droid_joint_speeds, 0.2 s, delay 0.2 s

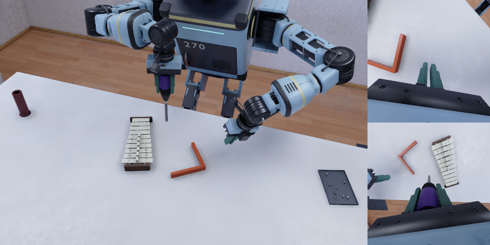R joints 132 18 -84 93 -80 98 -119, 494 -35 268, 4 1 -100, 26 -96 0, 38. L joints 123 53 -112 109 108 -57 84, 458 200 62, -11 -39 -91, -63 74 -24, 8. Torso joints 378. Base. Camera 1372 341 965, -70 -25 -67, -33 94 0

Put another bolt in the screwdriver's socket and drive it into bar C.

[0.00, 0.00, 0.00, 0.00, 0.00, 0.00, 0.00, 0.99, 0.08, 0.40, -0.05, -0.07, -0.17, -0.27, -0.77, 0.92, 0.000, 0.000, 0.000, 0.00]
